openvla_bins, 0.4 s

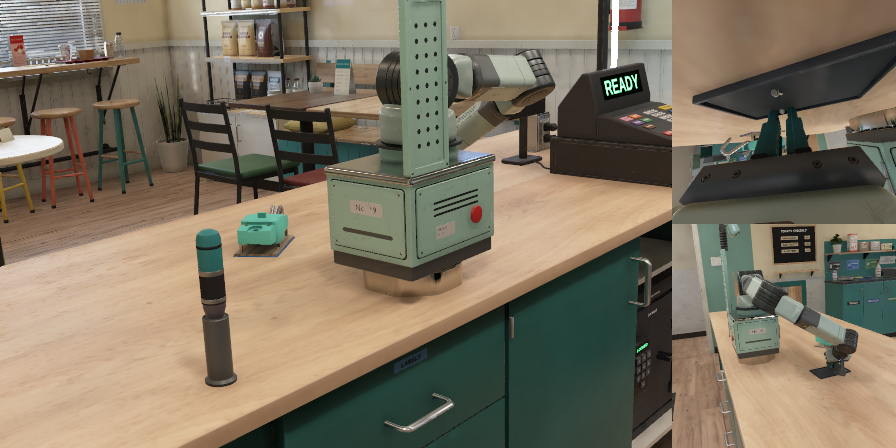R 148 -13 2088, -53 80 -29, 65 16 -74, 13. Camera 552, -5 -97 -26

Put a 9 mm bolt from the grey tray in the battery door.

128 128 128 128 128 128 0
